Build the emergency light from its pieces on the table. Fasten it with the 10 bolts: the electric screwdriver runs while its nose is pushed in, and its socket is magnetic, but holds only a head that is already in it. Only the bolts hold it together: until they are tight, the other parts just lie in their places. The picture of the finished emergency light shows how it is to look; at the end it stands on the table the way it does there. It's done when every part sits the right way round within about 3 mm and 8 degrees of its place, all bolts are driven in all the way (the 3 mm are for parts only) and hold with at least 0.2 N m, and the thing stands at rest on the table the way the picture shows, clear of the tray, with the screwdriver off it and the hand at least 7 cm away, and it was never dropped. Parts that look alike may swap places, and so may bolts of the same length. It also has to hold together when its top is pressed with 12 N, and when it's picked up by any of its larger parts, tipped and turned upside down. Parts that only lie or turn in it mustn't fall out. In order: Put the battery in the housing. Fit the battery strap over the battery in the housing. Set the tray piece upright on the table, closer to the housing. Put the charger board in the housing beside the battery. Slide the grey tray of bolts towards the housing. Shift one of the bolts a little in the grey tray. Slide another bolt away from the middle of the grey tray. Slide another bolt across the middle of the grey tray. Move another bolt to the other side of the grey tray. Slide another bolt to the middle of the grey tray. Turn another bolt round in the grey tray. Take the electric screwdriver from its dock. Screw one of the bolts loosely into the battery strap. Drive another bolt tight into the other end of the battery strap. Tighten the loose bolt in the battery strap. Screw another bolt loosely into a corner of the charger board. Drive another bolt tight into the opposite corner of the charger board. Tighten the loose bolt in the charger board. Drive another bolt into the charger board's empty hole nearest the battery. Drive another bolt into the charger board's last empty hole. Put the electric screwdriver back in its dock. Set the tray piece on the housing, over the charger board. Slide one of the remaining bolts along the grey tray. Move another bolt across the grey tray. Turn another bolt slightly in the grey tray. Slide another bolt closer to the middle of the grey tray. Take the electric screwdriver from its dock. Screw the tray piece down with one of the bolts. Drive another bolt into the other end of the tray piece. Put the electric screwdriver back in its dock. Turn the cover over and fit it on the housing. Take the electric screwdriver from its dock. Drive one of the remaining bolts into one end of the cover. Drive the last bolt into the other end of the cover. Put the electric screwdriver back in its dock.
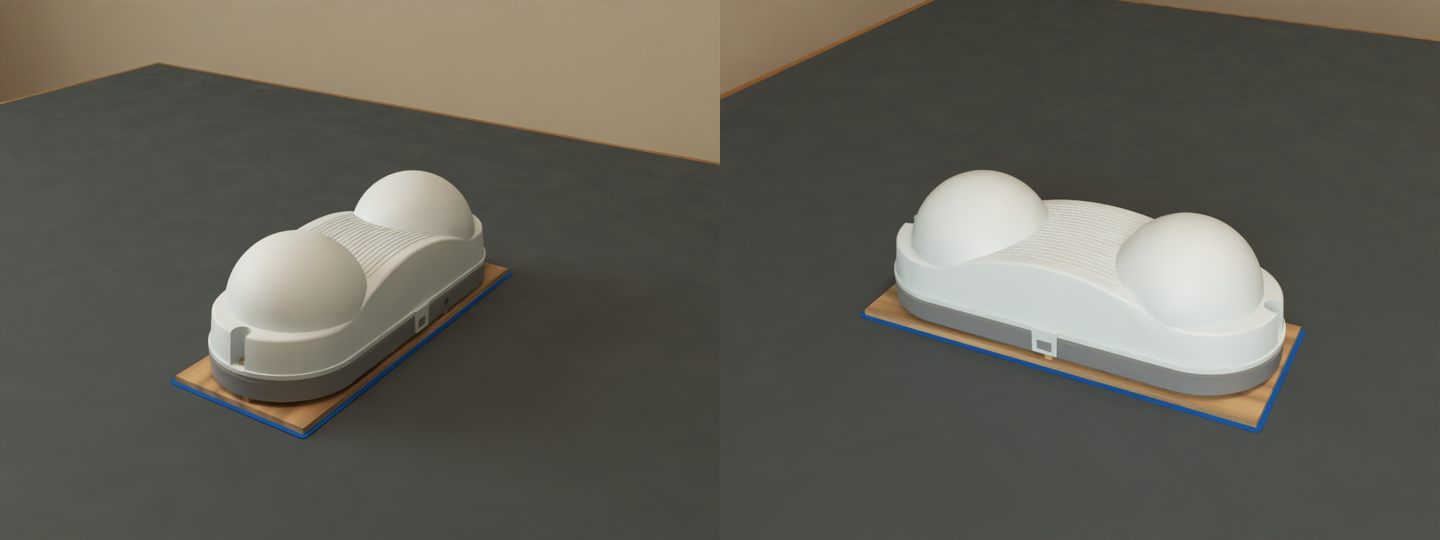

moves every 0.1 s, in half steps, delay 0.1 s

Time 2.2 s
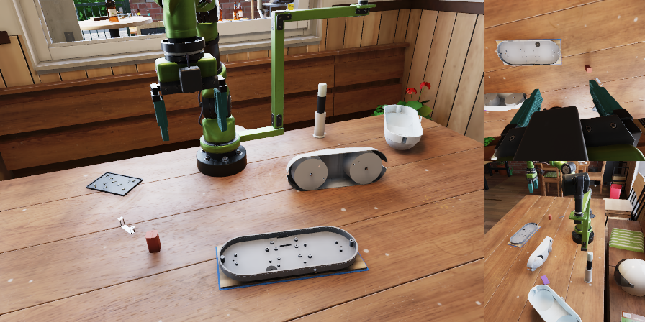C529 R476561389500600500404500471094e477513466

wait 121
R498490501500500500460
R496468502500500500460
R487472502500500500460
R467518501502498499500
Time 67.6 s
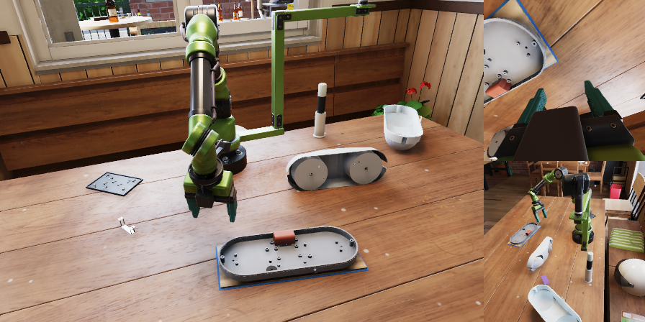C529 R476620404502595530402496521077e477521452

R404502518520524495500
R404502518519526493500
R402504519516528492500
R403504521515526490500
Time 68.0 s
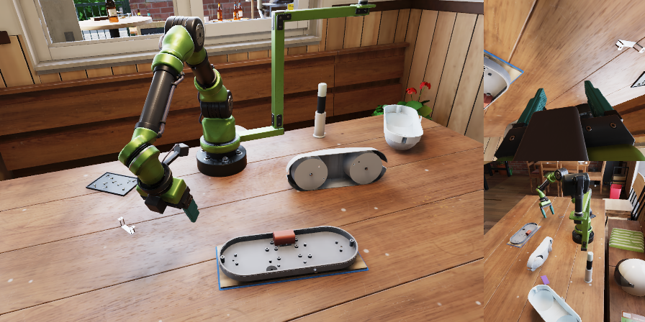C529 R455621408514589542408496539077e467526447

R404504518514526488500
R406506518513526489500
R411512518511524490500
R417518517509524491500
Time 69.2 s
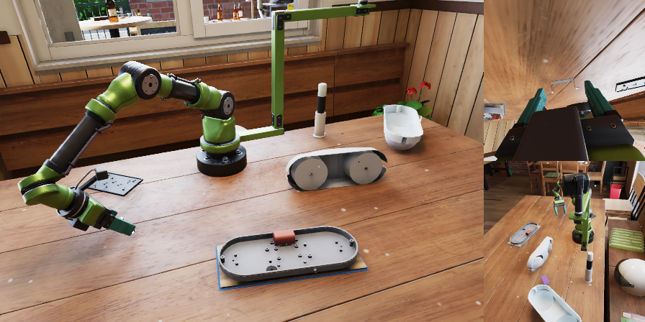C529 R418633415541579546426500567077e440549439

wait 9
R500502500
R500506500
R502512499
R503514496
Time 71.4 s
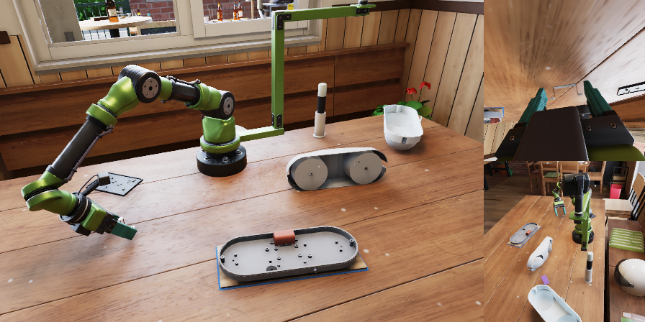C529 R419636415541579546425500566071e440550438

R500500500500500500497
hold
R500500500500500500497
hold
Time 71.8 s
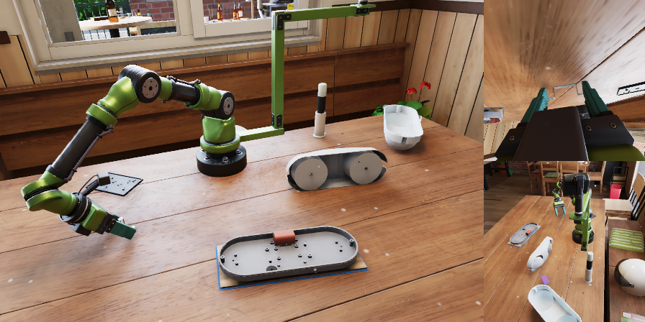C529 R419636415541579546425500566065e440550438

R500500500500500500497
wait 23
R500492500
R500472500
R503452496502502508500
R508438489504508527500
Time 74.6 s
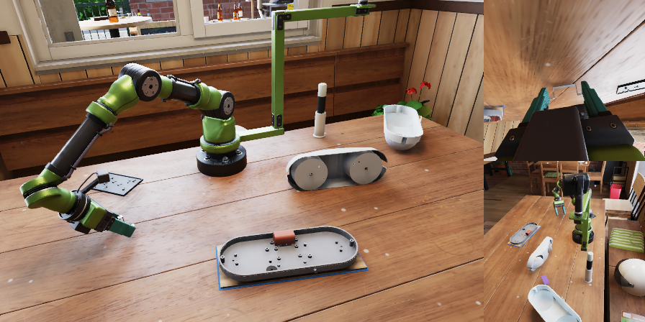C529 R419633415541579546425500566065e440549439

R515436481506514544500
R523444471506518553500
R530456461503520556500
R535470454500522558500
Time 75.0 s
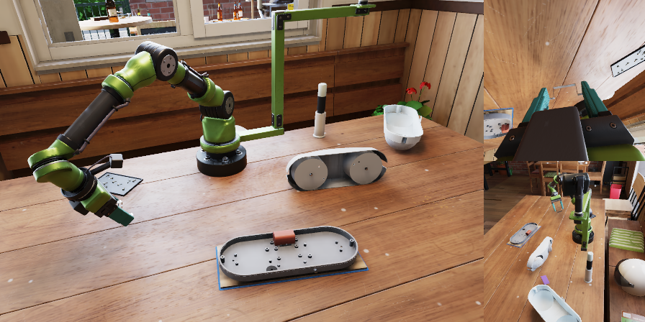C529 R422620411521586546435477573065e453537440

R538482450497522557500
R540490446493522557500
R541494444487522555500
R542498446485520555500
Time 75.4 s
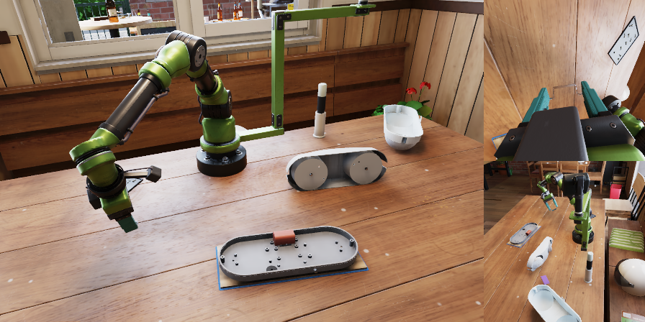C529 R431615400489590543463456582065e470534439

R542502446482520554500
R542504446477520554500
R540510446475520553500
R540518449472518552500
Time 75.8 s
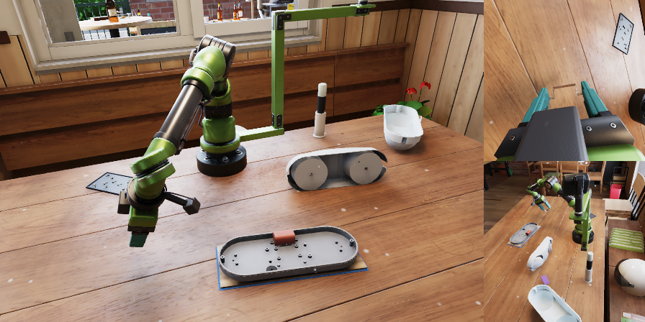C529 R440615388458584535495459591065e486538436

R535528454469516549500e564548486
R530542461466514548500
R522552471468510543500
R513554482477506529500
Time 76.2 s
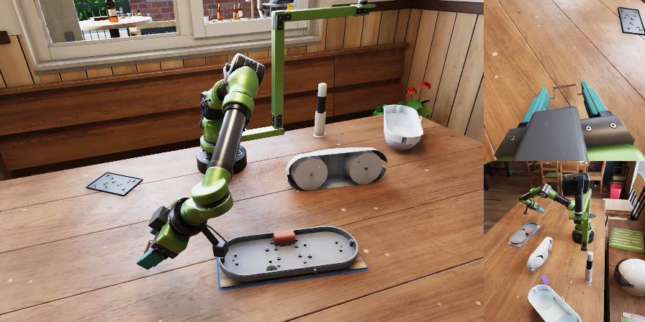C529 R448622378432569524519484597065e501549433

R505552493486504516500
R502544499
R502530499
R500514500
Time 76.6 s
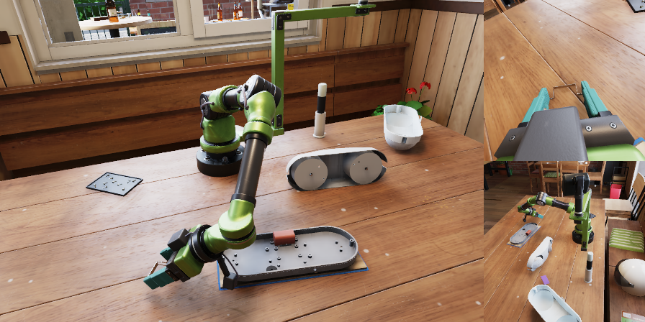C529 R449633375423561519523499597065e508559431

hold
hold
hold
hold
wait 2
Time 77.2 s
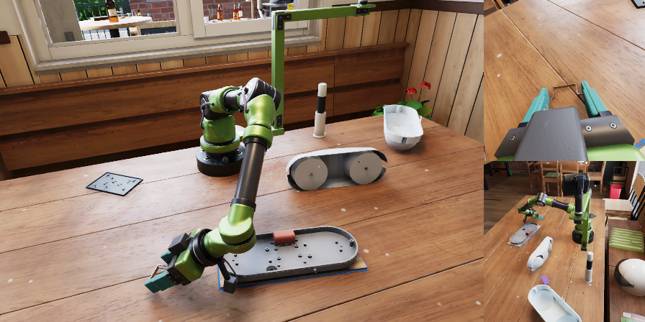C529 R449635375423561519523499597065e508560430

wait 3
R500502500
R500508500
hold
R500504500
hold
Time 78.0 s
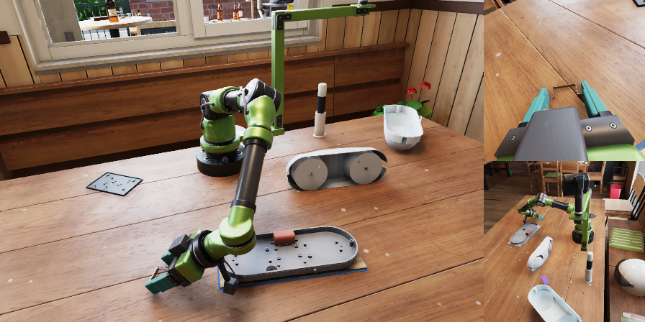C529 R449636375423561519523500597065e508560430

hold
hold
hold
hold
R500502500500500500500
hold
hold
R500502500500500500512
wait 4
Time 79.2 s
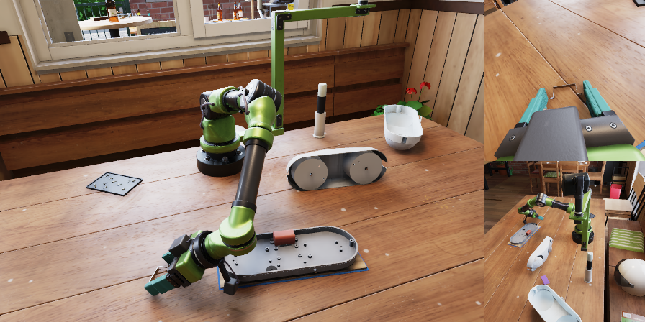C529 R450636375423561519523500597077e508561430

hold
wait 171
R500490500497500495500
R500474500496500487500
R500472500493500472500
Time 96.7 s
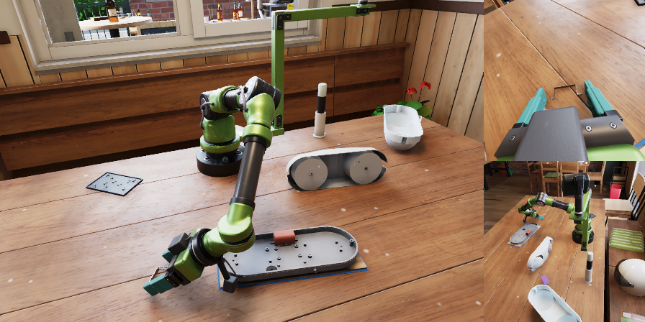C529 R449634375425563518523500597077e508559430

R500484500489500454479
R498492501487502446500
R498494501486502445500
R498496501485502443500
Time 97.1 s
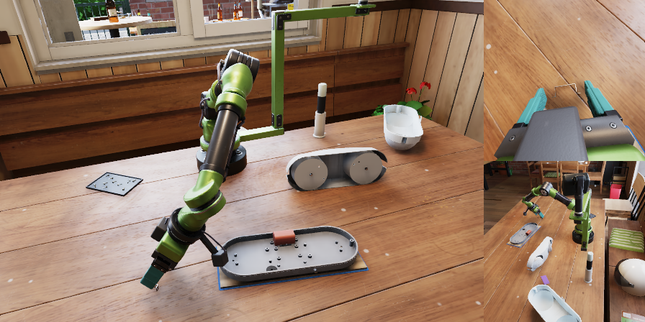C529 R449631375451586512524500597071e497544434

R498494501485500443500
R498494501486500445500
R499494503486502445500
R498496501486500445500
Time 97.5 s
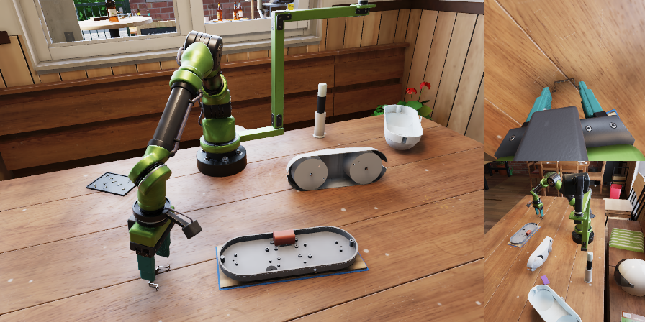C529 R449630375492600501525501597056e478534438

R498496501485500443500
R496496502485500443500
R495496503486500445500
R496498500486502445500
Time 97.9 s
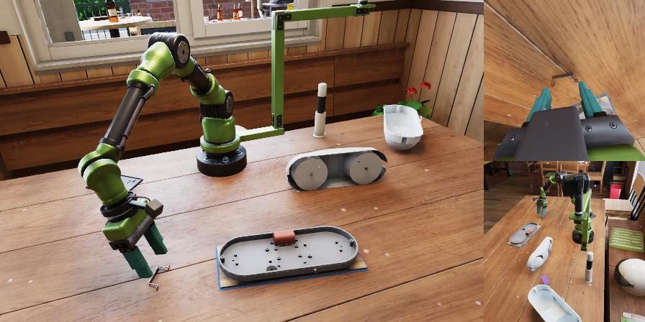C529 R448629376534594490525501597056e458534442

R496500500485502443500
R496504502485500443500
R499506503486500445500e432564498
R501512502488500453500e456564488
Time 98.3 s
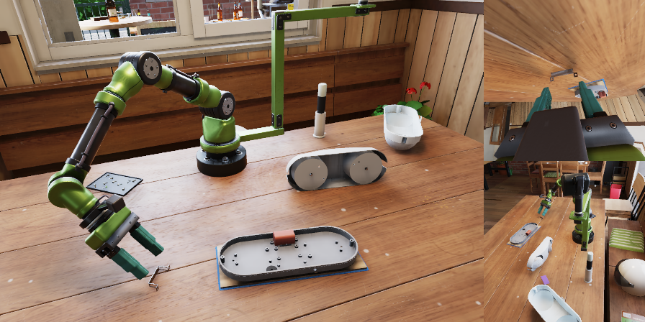C529 R448629376570569481526500596056e440543443

R500518500491500464500e474558484
R498518501494500479500
hold
hold
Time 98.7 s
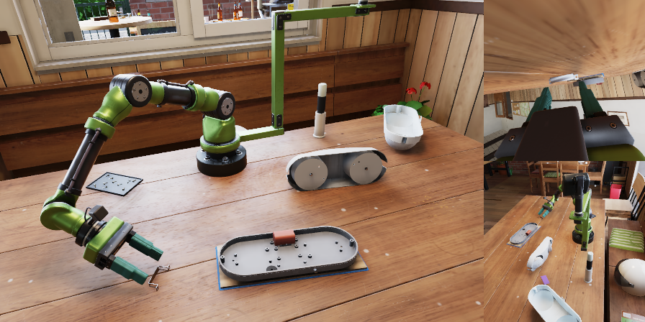C529 R447632376584550477526500596056e433555441

hold
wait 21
R500502500
R502508499e507504492
R502514499
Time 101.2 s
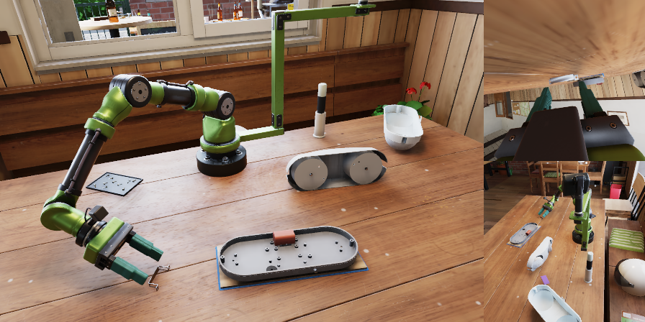C529 R448632376584550477526500596056e432555441

R502516499e508510489
R500514500
hold
hold
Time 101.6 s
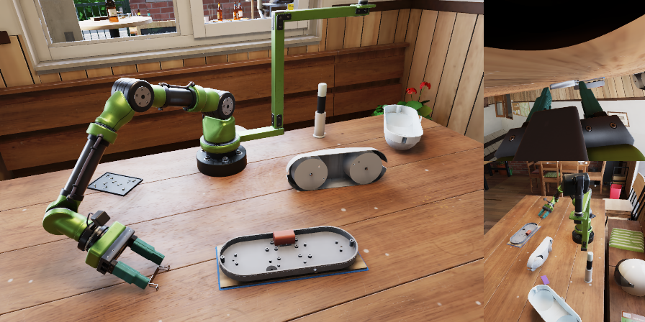C529 R448635376584550477526500596056e434557439

R500502500500500500497
hold
hold
hold
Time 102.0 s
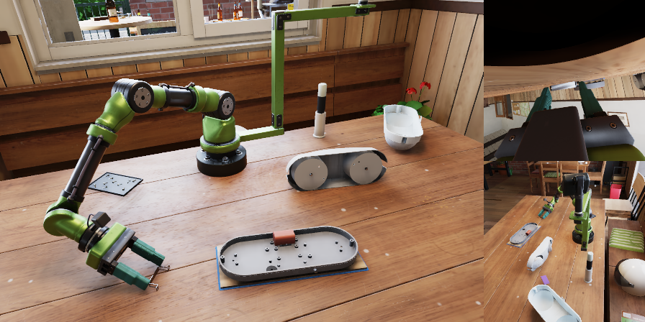C529 R448635376584550477526500596056e434557439

R498500501500500500497
hold
R500500500500500500496
hold
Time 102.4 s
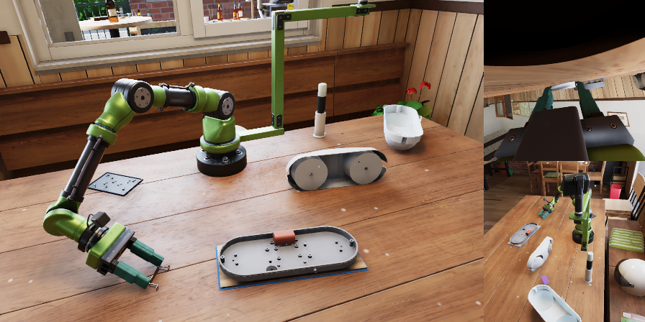C529 R448635376584550477526500596050e434557439

R500500500502500499497
hold
R500500500500500500497
R500500500500500500497
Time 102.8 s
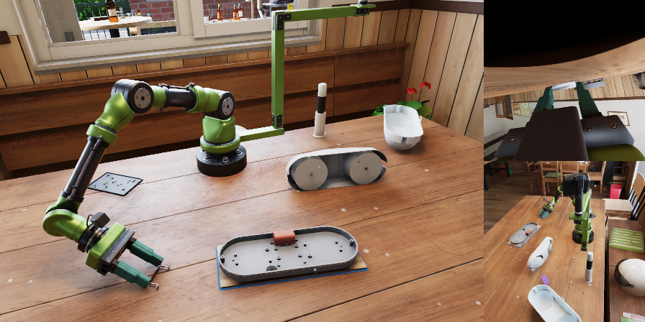C529 R448635376584550477526500596047e434558438

hold
R500500500500500500497
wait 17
R500498500
R502482499
R504460500501502502500
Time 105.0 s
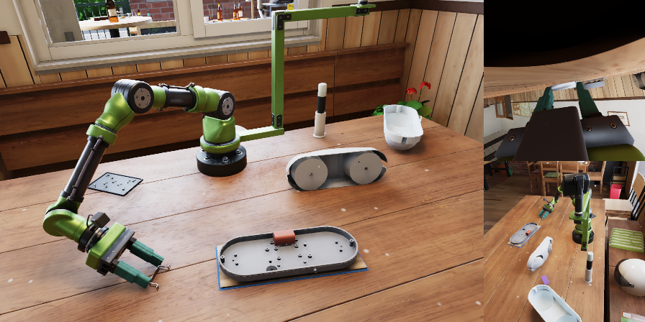C529 R448635376584550477526500596047e434557439

R523448506510506511500
R546448513524510522500
R565458515534514532500
R571470516537518539500
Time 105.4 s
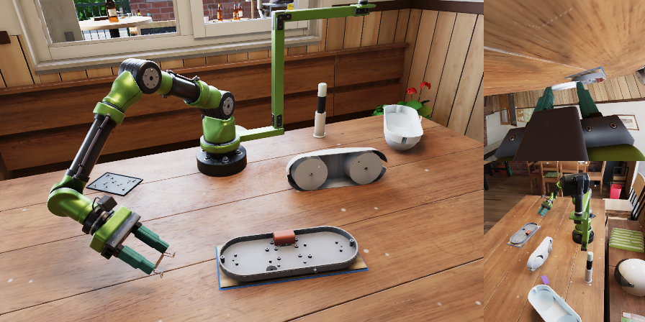C529 R453625377578559478531494595047e442544441

R574480519538520541500
R575486521538522541500
R575490521538524541500
R575492521538526541500
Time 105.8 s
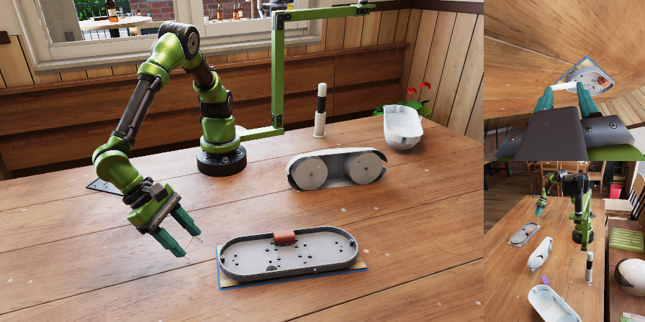C529 R469620381553584489549480585047e467528445

R577492520537528542500
R579490519536530540500
R579490519537532538500
R577492520537534538500
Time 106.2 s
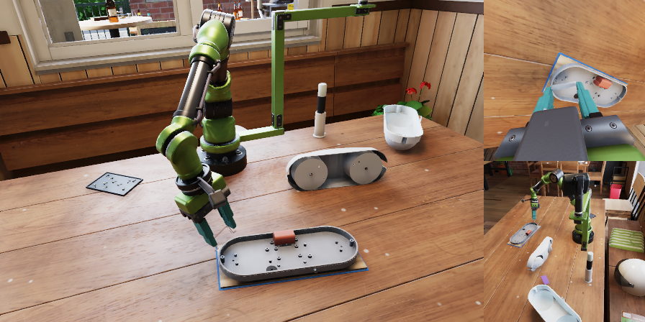C529 R486618386524597507572478566047e488525449

R577494520534536537500
R577494520533538535500
R576498518534540532500
R574506519532538529500
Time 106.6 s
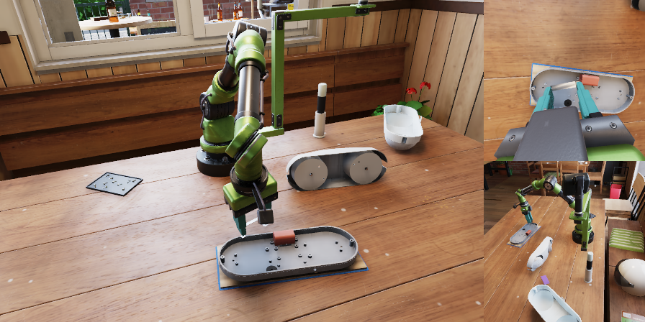C529 R503617391501596530591487538047e504533446

R562516516526530521500
R549526514518522513500
R529532508510512506500
R513532505504504503500
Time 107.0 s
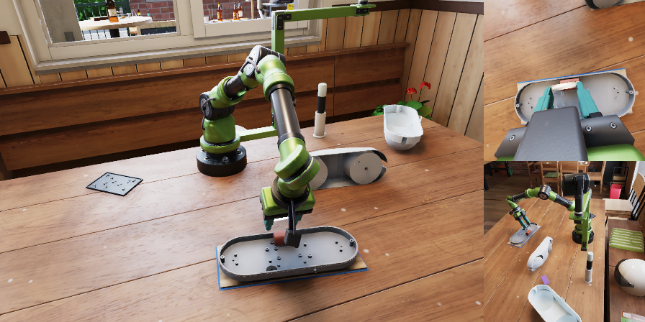C529 R517620394494587548599499514047e512545440

R504522500
hold
hold
hold
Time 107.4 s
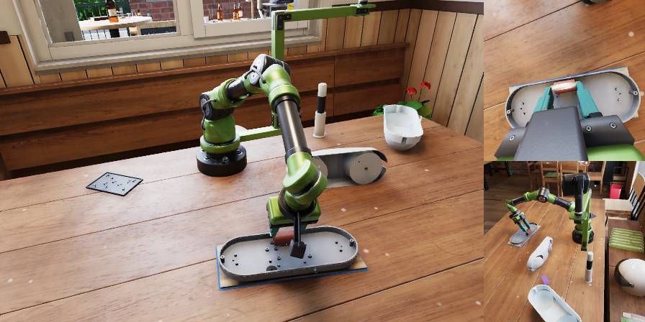C529 R519624394493586550599500513047e514549439

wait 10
R500502500
R500504500
hold
hold
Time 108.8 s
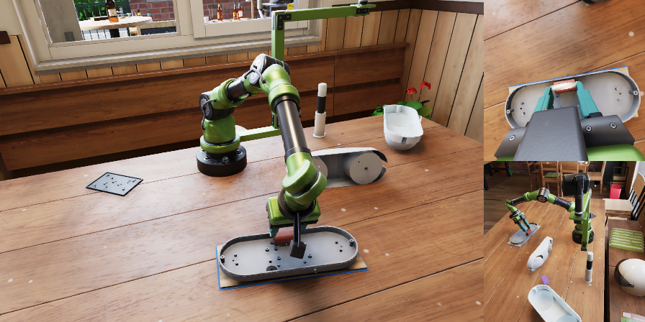C529 R519625394493587550599500513047e514549439

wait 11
R500504500
R500506500
R500508500
R500508500
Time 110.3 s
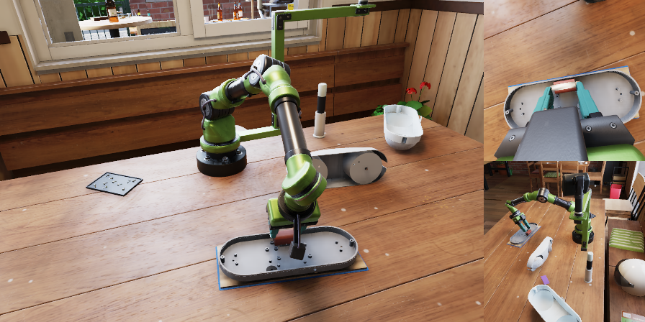C529 R519626394493587550599500513047e514549439

hold
R500502500
hold
hold
